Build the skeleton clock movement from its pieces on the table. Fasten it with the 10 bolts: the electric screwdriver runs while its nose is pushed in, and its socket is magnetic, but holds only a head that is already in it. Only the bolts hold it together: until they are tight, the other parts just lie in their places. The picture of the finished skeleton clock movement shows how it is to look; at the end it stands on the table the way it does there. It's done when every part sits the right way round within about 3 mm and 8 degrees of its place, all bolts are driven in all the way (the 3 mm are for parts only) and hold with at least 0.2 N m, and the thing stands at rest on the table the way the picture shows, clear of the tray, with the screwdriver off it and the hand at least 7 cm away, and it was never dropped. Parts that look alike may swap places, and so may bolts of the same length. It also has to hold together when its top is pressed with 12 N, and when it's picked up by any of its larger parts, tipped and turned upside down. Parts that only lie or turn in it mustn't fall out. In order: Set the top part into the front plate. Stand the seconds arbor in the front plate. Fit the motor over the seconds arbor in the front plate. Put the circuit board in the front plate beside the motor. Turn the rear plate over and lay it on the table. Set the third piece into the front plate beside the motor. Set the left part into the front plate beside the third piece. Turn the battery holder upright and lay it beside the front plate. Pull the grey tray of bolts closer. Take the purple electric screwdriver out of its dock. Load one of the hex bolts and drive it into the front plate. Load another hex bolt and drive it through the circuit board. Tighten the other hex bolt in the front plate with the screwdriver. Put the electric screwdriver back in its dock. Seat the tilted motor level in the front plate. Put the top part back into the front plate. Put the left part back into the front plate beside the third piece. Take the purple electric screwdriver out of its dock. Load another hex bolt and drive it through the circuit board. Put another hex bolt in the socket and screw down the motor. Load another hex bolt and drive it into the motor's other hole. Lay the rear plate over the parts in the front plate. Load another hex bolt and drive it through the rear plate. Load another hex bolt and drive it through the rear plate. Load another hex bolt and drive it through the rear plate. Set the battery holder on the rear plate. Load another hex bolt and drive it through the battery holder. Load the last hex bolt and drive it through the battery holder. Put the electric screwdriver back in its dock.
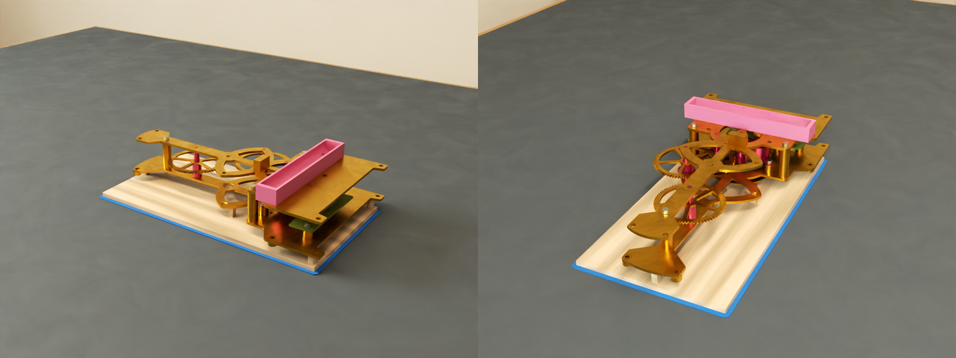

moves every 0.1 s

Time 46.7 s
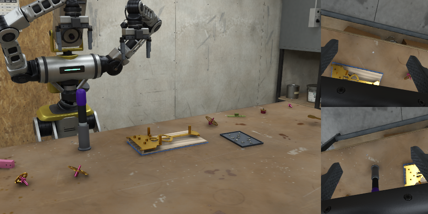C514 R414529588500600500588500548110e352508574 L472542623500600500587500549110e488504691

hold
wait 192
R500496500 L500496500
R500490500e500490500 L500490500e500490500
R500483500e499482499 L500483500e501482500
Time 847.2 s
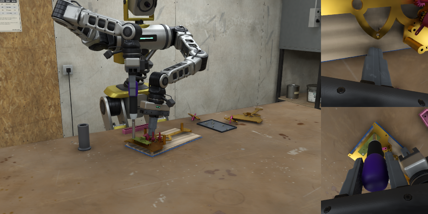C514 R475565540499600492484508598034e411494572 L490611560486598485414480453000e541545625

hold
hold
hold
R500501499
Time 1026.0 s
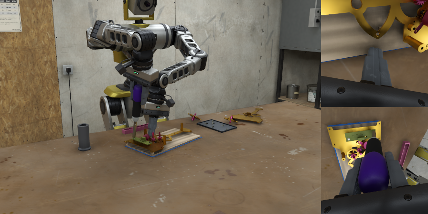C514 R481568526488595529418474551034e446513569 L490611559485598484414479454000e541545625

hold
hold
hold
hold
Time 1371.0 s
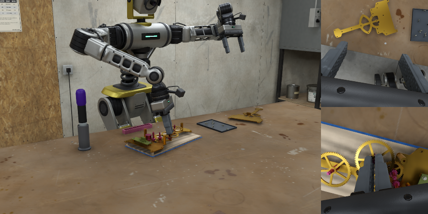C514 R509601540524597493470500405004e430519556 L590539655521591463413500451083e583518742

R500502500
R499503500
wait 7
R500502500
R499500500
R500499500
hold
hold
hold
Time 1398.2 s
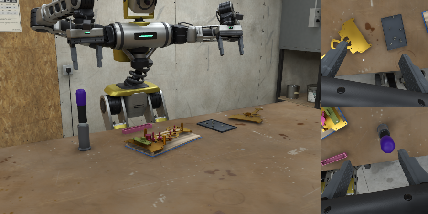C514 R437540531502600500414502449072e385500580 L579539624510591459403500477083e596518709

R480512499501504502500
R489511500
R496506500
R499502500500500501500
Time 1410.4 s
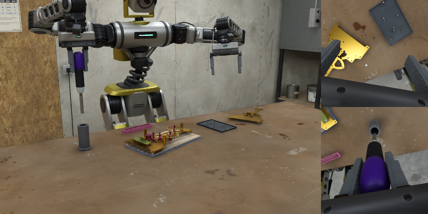C514 R431542530500600502412501452034e383502581 L571560611505596474402509515104e597523692

L484540478509520496500
L484539479509521498500
L485539479509521499500
L485538478508520499500
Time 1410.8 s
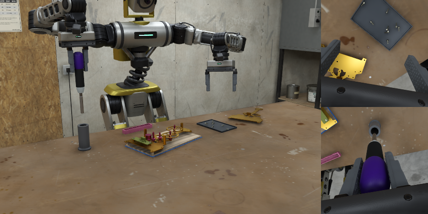C514 R431542530500600502412501452034e383502581 L564578602502599487411508546104e595530676

L485537479508520499500
L486533481507518500500
L488528485506515500500
L491522489504512500500
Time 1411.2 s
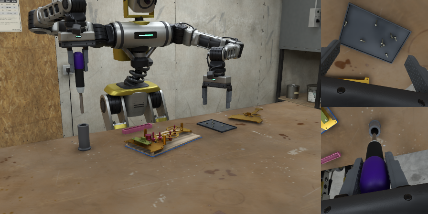C514 R431542530500600502412501452034e383502581 L558591594500600498426502567104e588535662

L493516492503509500500
L495509494502505500500
hold
L500501500
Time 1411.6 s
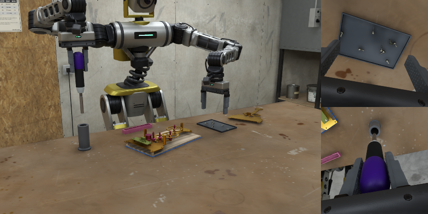C514 R431542530500600502412501452034e383502581 L557595592500600500431500572104e586537658

hold
L500500500
hold
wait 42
L501500501500498500460
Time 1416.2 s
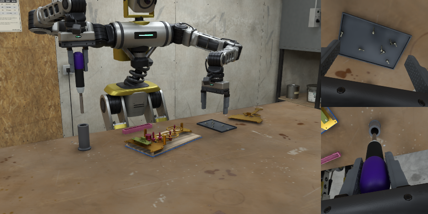C514 R431542530500600502412501452034e383502581 L557595592500600500430500572104e586537658

L502501501500488500460
L504503502500478500460
L506504503500469500460
L507504503500464500460
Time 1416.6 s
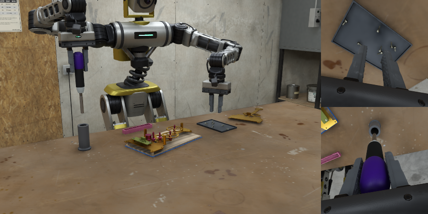C514 R431542530500600502412501452034e383502581 L558596593500600500412500548025e586538660

L507503503500463500486
L507503503500463500500
L507504503500462500500
L508504503500462500500e503502504
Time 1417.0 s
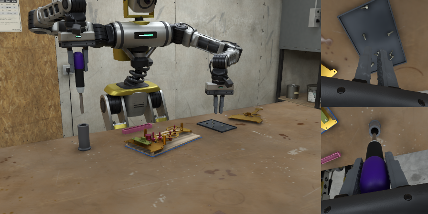C514 R431542530500600502412501452034e383502581 L562598594500600500401500487011e587540662

Re500497501 L508504503500463500500
L507504503500465500500
L505505502500469500500
L504508502500475500500
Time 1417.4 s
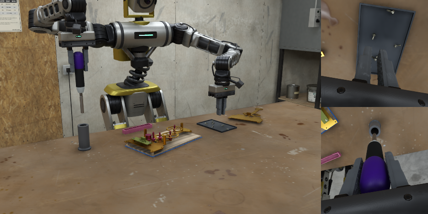C514 R431542530500600502412501452034e383501581 L564600595500600500419499441011e587541664

L503511501500485500500
L501513501500494500500
L500508500
L500503500
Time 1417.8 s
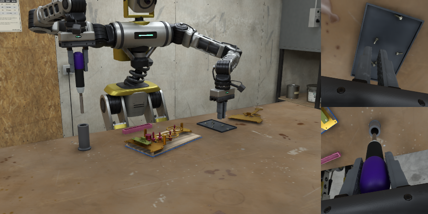C514 R431542530500600502412501452034e383501581 L565604595500600500425499434011e587543664

hold
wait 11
L500501500500502500500
L501506500500509499500
L501512501500514499500
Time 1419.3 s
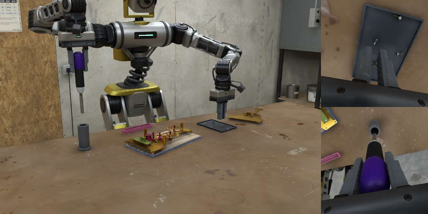C514 R431542530500600502412501452034e383501581 L565605595500600500421500438011e587543664

L501515501500514500500
L501514500500510500500
L500511500500505500500
L499508500
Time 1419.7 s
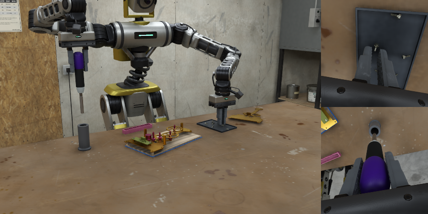C514 R431542530500600502412501452034e383501581 L565611595500600500413500451011e586545664

L500504500
hold
L500500500500500500497
hold
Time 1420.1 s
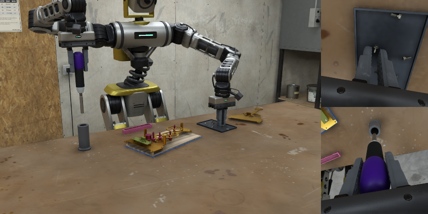C514 R431542530500600502412501452034e383501581 L565612595500600500413500451006e586546664

L500500500500500500497
hold
hold
hold
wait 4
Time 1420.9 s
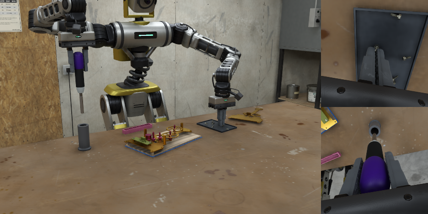C514 R431542530500600502412501452034e383501581 L565612595500600500413500451002e586546664

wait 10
R502499501
R512499507 L499492499498503502500
R525498513 L496483498496507505500
R536497519 L493483496494513508500
